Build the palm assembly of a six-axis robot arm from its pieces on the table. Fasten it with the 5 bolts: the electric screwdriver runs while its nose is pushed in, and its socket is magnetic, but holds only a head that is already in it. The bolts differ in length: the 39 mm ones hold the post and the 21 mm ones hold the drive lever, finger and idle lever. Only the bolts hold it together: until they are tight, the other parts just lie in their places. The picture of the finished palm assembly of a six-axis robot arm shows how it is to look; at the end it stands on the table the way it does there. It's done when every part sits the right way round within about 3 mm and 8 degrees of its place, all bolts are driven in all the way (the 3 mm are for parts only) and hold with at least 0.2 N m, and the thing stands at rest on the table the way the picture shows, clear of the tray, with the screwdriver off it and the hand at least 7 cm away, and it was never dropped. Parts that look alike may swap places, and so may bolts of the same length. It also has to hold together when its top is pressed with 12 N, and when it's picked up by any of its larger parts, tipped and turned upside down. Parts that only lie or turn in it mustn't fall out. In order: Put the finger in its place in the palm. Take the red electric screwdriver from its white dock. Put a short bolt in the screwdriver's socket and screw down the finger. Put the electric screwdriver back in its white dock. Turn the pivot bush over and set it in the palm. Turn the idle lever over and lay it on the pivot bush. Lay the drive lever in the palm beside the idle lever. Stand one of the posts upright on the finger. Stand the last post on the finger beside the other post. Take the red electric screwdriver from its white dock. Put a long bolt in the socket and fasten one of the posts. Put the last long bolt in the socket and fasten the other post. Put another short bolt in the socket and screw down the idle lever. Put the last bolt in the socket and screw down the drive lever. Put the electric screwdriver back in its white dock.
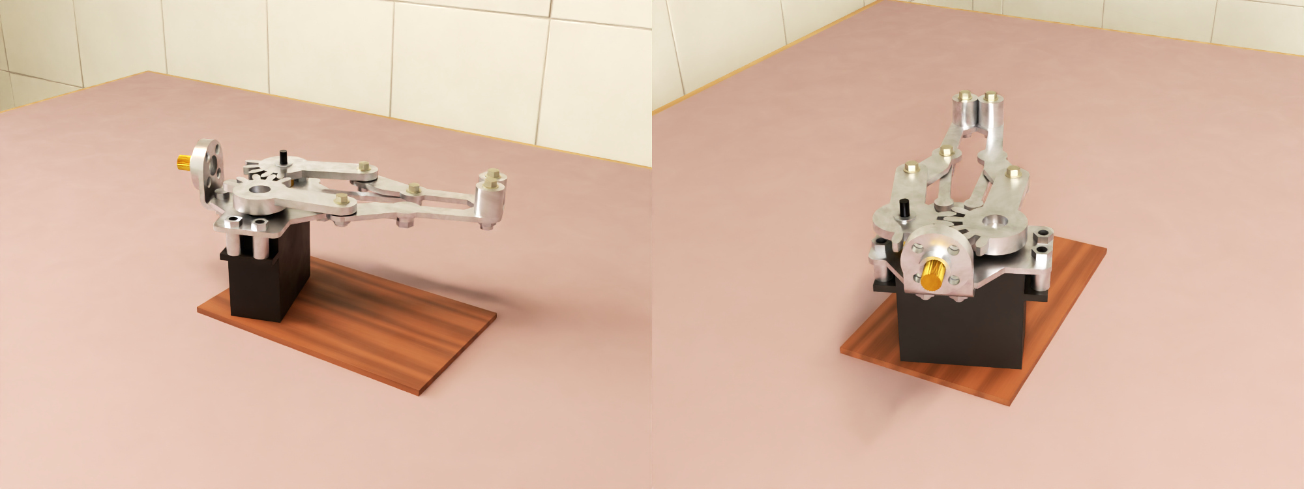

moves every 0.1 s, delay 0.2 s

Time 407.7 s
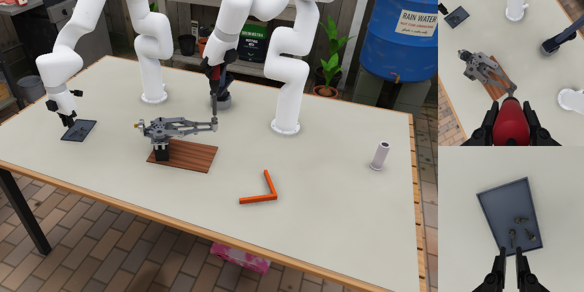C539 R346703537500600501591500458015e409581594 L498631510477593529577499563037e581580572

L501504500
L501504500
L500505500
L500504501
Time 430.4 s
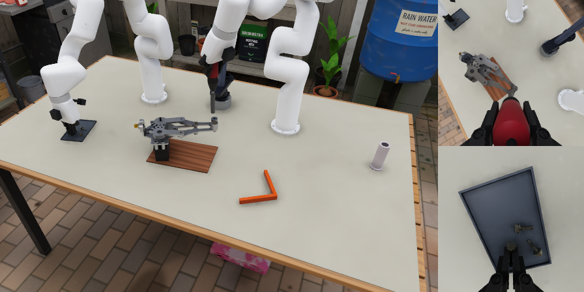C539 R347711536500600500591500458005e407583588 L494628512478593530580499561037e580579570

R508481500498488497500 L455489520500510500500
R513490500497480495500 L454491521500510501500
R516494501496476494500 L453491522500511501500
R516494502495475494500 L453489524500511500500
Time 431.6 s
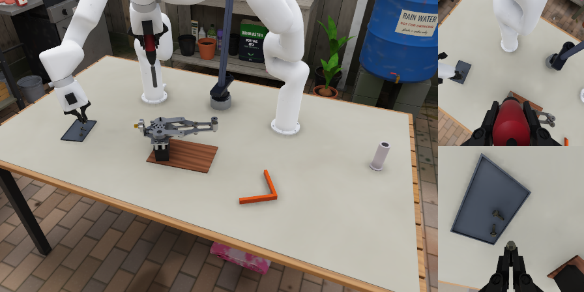C539 R365698537527596488584483552005e412578603 L437616540494593537598499519037e540589534

R516493501489476496500 L493496502
R516492501487476496500
R516493502487477497500
R516494502487478497500 L500498500
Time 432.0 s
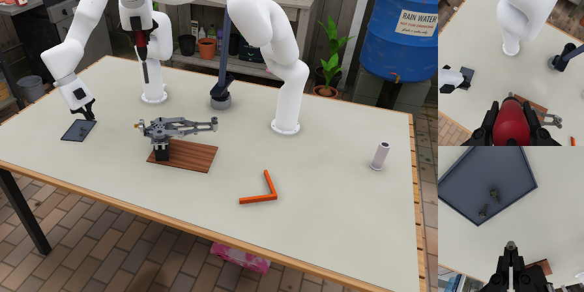C539 R372695537537591484557491581005e413578606 L433616542495593537599499517037e533593533

R515494501487478497500
R514495501487478497500
R515495501486479497500
R516494500484479498500
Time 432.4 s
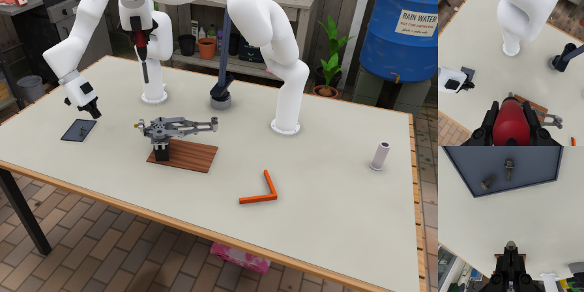C539 R379692538547586480527507596005e414578608 L433615542495593537599499517037e533593533

R516494500483479498500
R517495501483479498500
R515494501483480499500
R516493501482479499500
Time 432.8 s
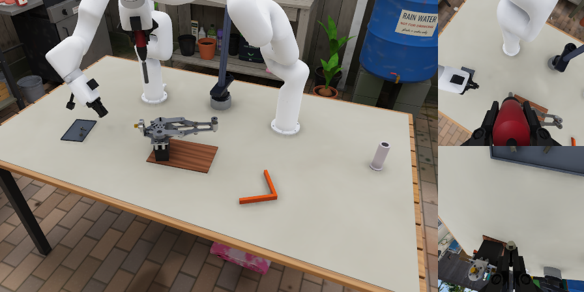C539 R386690538556579476497531595005e415577610 L433615542495593537599499517037e533593533

R516494501481480499500
R516495501481482499500
R515495501480482499500
R514494501479482500500
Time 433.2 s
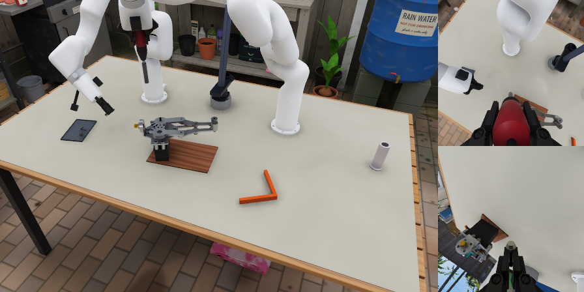C539 R393687539565571473471556578005e415577611 L433615542495593537599499517037e533593533

R516494501480483500500
R517493501479483499500
R517493501478483500500
R516493502477485500500
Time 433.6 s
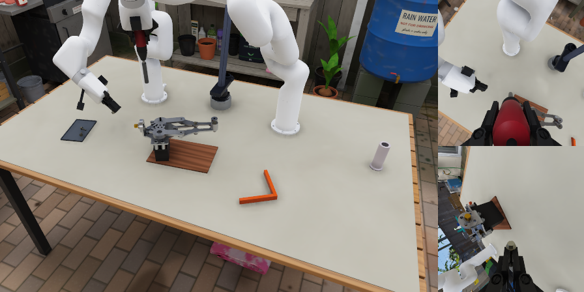C539 R400684539572562470454576546005e416577612 L433615542495593537599499517037e533593533

R516493501477486501500
R515494501478486501500
R516494501477486501500
R516494502477487500500
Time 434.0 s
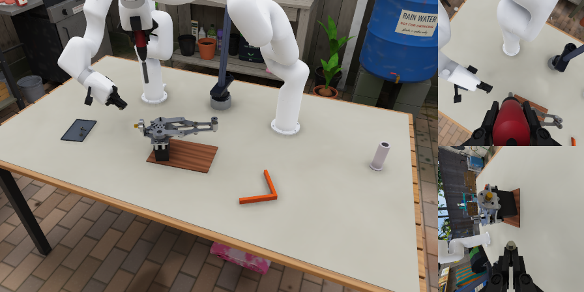C539 R407681539579552467446584506005e416577613 L433615542495593537599499517037e533593533

R516494502477488501500
R516494502476489501500
R516495502476490501500
R514495501476491501500
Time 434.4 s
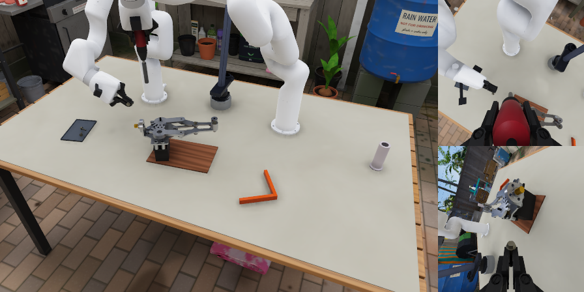C539 R414679540584541466448578466005e416577613 L433615542495593537599499517037e533593533

R514494501476491502500
R515494500476491502500
R515494500475492502500
R516494501474493501500
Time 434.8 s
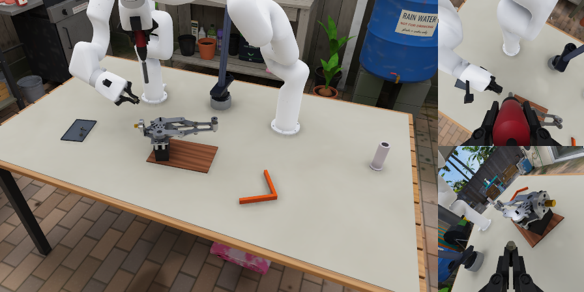C539 R421676541588531464453558434005e415577613 L433615542495593537599499517037e533593533

R516494501474495501500
R516494501474495502500
R516494502475495502500
R515494502476495502500
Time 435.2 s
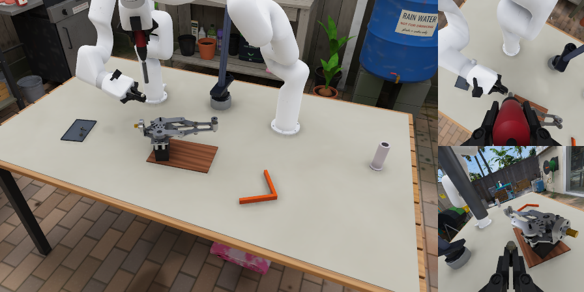C539 R427674541591519463459526413005e415577611 L433615542495593537599499517037e533593533

R509495501483497501500
R505497501491498500500
R502499500496499500500
hold
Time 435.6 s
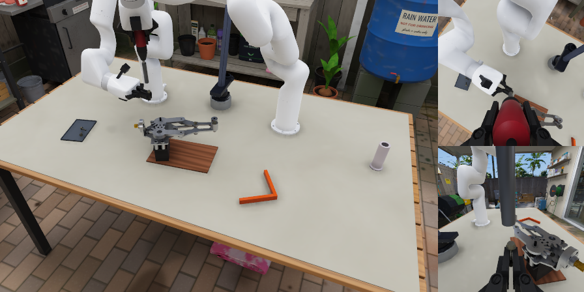C539 R432672542593511464463501407005e414577609 L433615542495593537599499517037e533593533

R500500500500500500500
hold
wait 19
L501500500
L502501500
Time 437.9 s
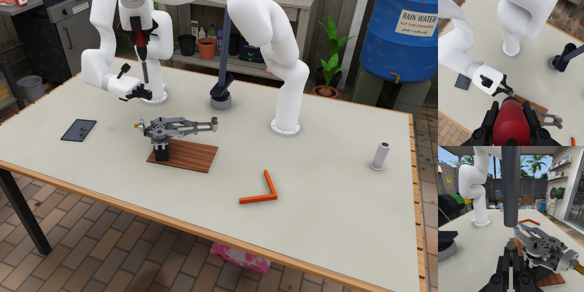C539 R432672542593510464464500407005e414577609 L433615542495593537599499517037e533593533

L502502500
L503504499
L503505499
L501504499
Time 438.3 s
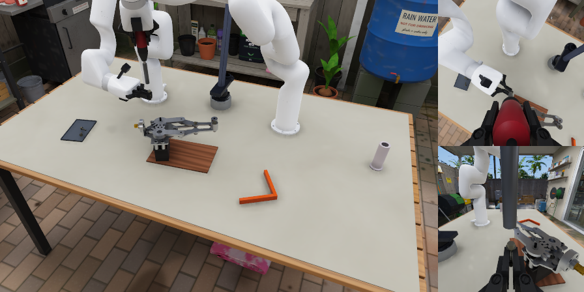C539 R432672542593510464464500407005e414577609 L433617542495593537599499517037e536592533

L501504499500501500500
L501504498
L501504499
L501505500
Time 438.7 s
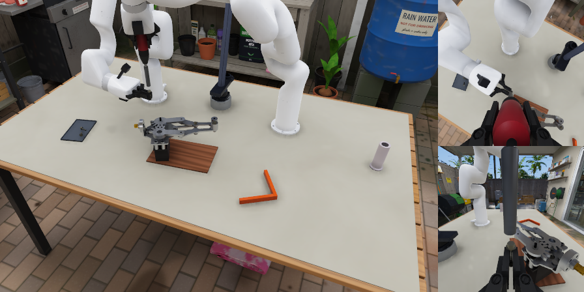C539 R432672542593510464464500407005e414577609 L434619541495593537599499516037e537591533

L501505500
L500505499
R500499500 L500505499
L500504499
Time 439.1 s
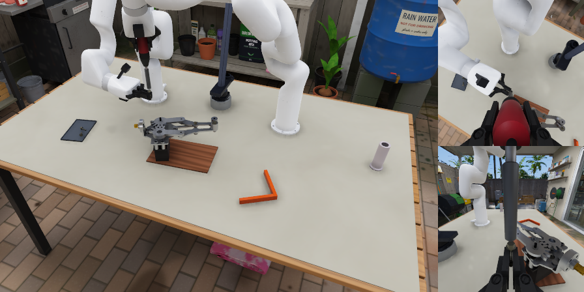C539 R432672542593510464464500407005e414577609 L434622541495593537599499516037e539590533

L500503500
R500500500 L500502500
L500499500
hold
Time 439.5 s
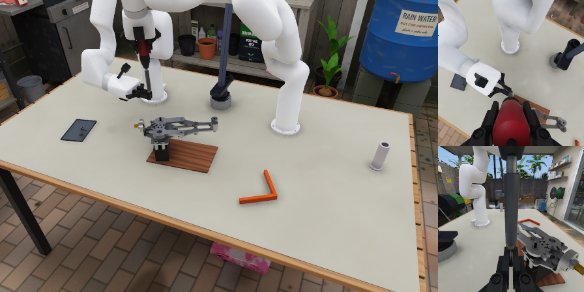C539 R432672542593511464464500407005e414577609 L434623541495593537599499516037e539589533

R500499500
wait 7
L500501500
L501502500
L501504500
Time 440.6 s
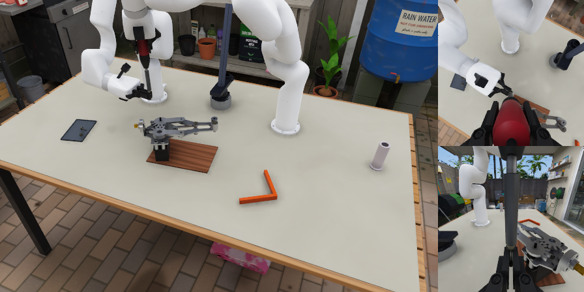C539 R432671542593511464464500407005e414577609 L434623541495593537599499516037e539589533

L501505500
L501507500
L501507500
L500507500
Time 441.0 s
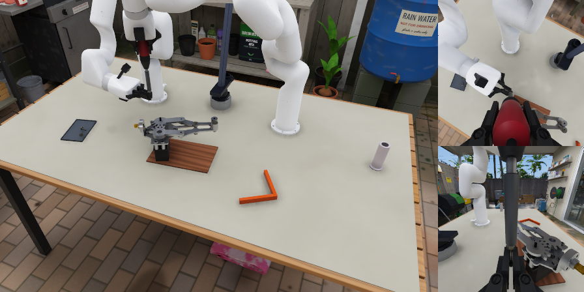C539 R432672542593511464464500407005e414577609 L434624541494593537599500516037e540589534

hold
L501505499
hold
hold
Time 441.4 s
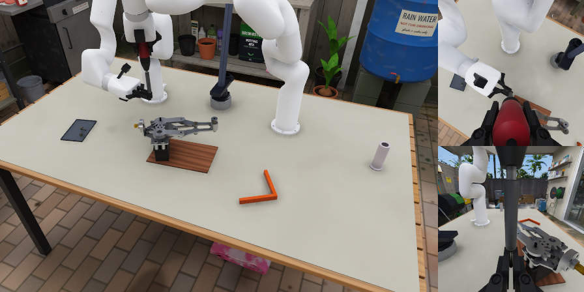C539 R432672542593511464463500407004e414577609 L434625541494593537599500516037e541588534

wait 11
L501501500
R500499500500500500514 L501499500
R499499500500500500512 L501499500
L501499500
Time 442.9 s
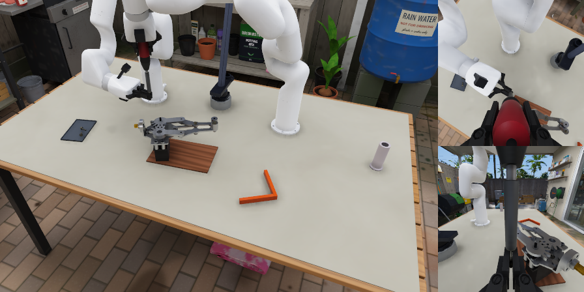C539 R432672542593511464464500407004e414577609 L434625541494593537599500516037e541588534

hold
hold
R494500502 L500497501
R485499505 L500497501
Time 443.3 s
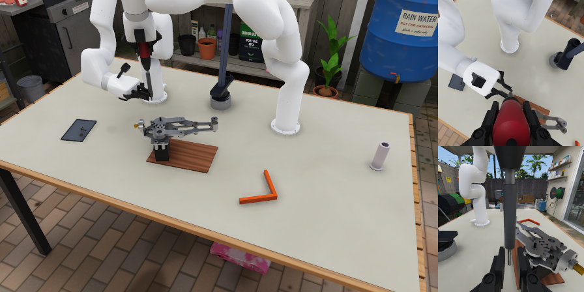C539 R432671542593511464464500407018e414577609 L435625541495593537599499516037e540589534

R478498508 L500495501
R475498510 L500493500
R480499509 L500493500
R487499505 L500496499
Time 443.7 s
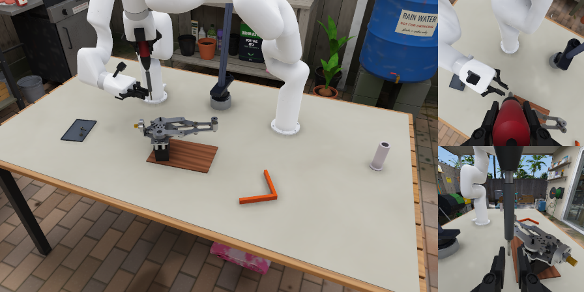C539 R425671544592511463463500407018e412578608 L435624541495593537599499516037e540589534

R493499503
R497499501
L500498500
hold
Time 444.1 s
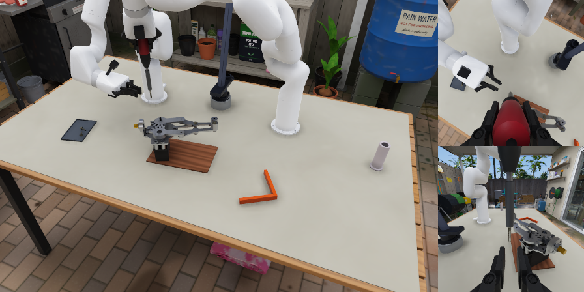C539 R420670547592511463463500407018e411578606 L435622541495593537599499516037e539589534

hold
hold
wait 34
R497501499502500501497 L505499498
R491504499507500505500 L516500494
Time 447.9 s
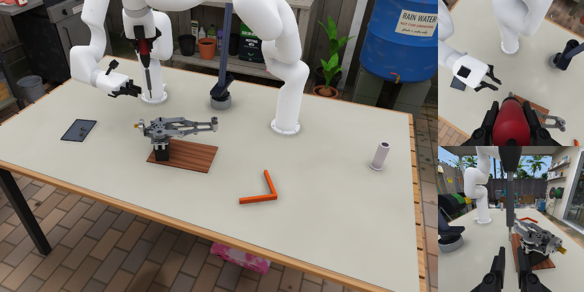C539 R420670547593511464464500407018e411578606 L435622541495593537599499516037e539589534

R484508498513500509500 L527499488
R477512498519500513500 L538499484
R473515497522499515500 L546499481
R469515495522500516500 L549500479
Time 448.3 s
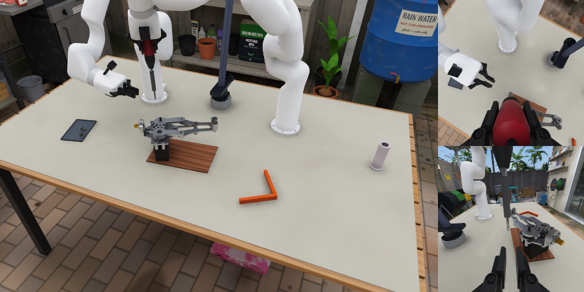C539 R415673546591524466463510408015e413578610 L443622538495593537599499516037e551583537

R470515495522501516500 L550502478
R470514495521501516500 L550501479
R471514495521502517500 L550499481
R470515495521505519500 L550499481
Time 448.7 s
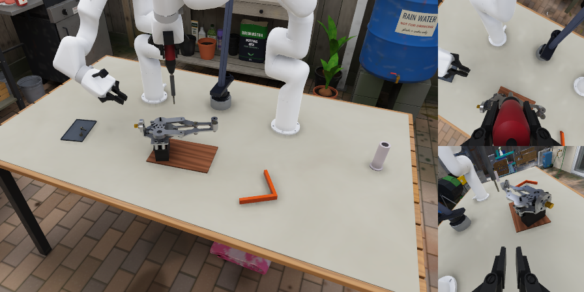C539 R402680544582554479458531415015e413578608 L465623529494593537599500516037e566578550

R470516496520506520500 L550500482
R472516496519506520500 L548500481
R473516496519506521500 L543501483
R472515496517507521500 L531505487
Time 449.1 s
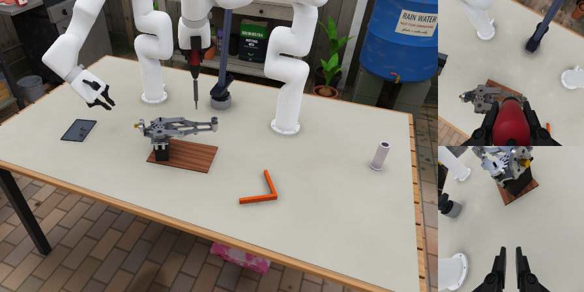C539 R388686542562578495442542430015e413578606 L487624521494593537599500516037e574577562

R472514496516507521500 L519507491
R472514497514508521500 L509507496
R472515496512509523500 L502504499
R469515496512510525500
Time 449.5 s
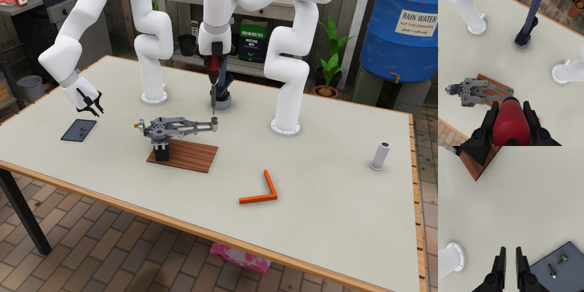C539 R376693540536593511423536448015e413579601 L499626516495593537599499516037e577578566

R470515495512509525500
R470515495511508524500
R475513495509507519500
R483509498506505513500
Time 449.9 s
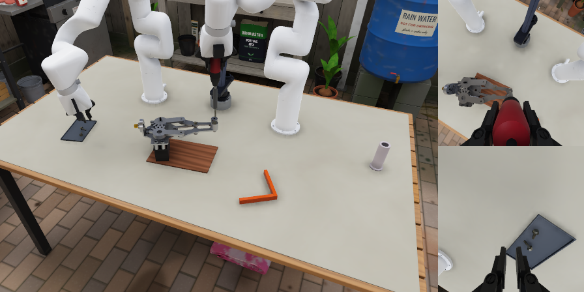C539 R362699538505597525407514465015e412581593 L499627516495593537599499516037e577578566

R491504501503502507500
hold
hold
hold
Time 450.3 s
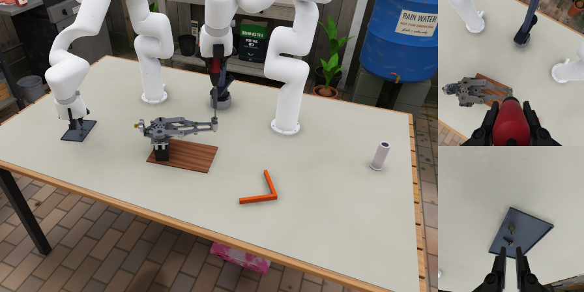C539 R356702537491594532404500471015e411582588 L499627516495593537599499516037e577578566

hold
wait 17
L499500500
L499502501
L499504501
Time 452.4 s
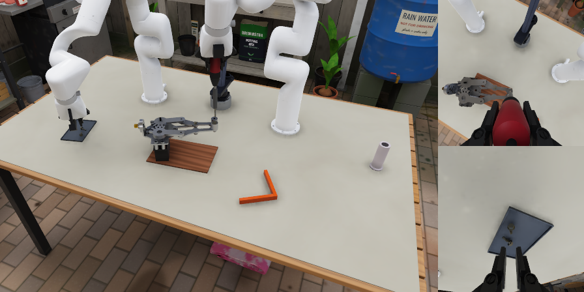C539 R356702537490594532404500471015e411582588 L498627516495593537599499516037e577578566

L499503500
L499502500
L500503500
L501502500
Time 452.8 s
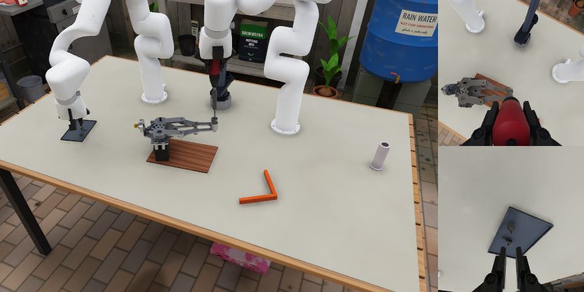C539 R356702537490594532404500471015e411582588 L498629516495593537599499516037e577578566

L500501500
L500503500
L500504500
L500499500
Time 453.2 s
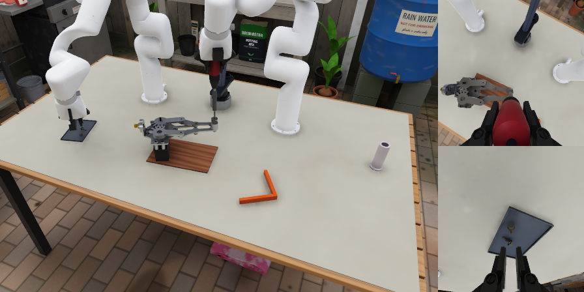C539 R356702537490594532404500471015e411582588 L498630516495593537599499516037e577578566

hold
hold
hold
hold
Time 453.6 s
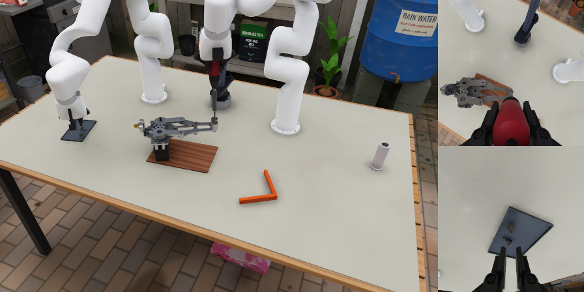C539 R356702537490594532404500471015e411582588 L498630516495593537599499516037e577578566

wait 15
L500501500
L500503499
L500505499
L500499500
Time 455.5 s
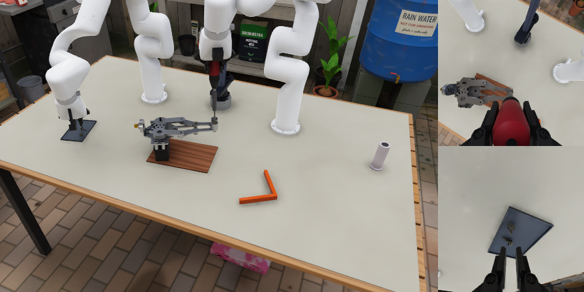C539 R356702537490594532404500471015e411582588 L498630516495593537599499516037e577578566

hold
hold
L500499500
hold
